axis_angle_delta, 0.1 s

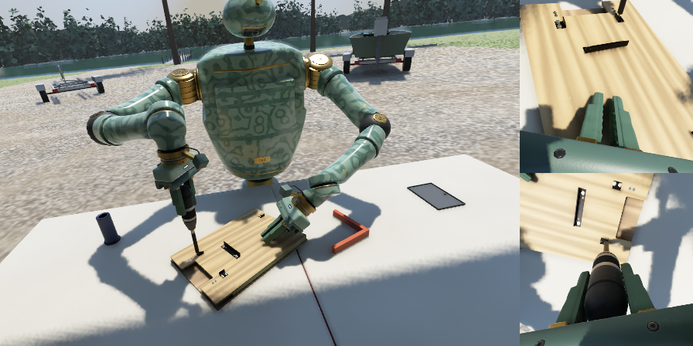R 514 -243 177, 1 0 -100, 86 -50 1, 35. L 508 -52 36, 3 -79 -61, -100 -4 0, 10. Base. Camera 1126 -124 534, -89 10 -44, 15 98 -9

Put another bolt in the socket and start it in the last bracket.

right position: -0.1 0.0 -0.1; rotation: 0.82 -0.52 -0.23 0.2; gripper: 0.0
left position: -0.1 0.1 -0.4; rotation: 0.90 0.42 -0.16 0.5; gripper: 1.0
base: 0.0 0.0 0.0
